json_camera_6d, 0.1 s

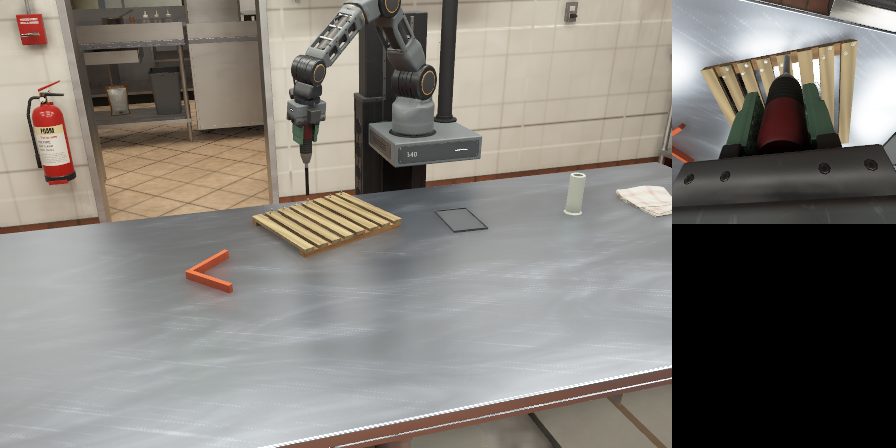R -86 -243 1641, -8 86 50, 82 -23 53, 35. Base. Camera 638, -2 -92 -40
{"arm": {"position": [-0.086, -0.243, 1.641], "rotation": [-0.570, -0.450, 0.687, 0.818, -0.233, 0.526], "gripper": 0.035}, "base": [0.000, 0.000, 0.000]}

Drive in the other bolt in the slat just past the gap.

{"arm": {"position": [-0.087, -0.244, 1.641], "rotation": [-0.570, -0.450, 0.688, 0.818, -0.233, 0.526], "gripper": 0.026}, "base": [0.000, 0.000, 0.000]}
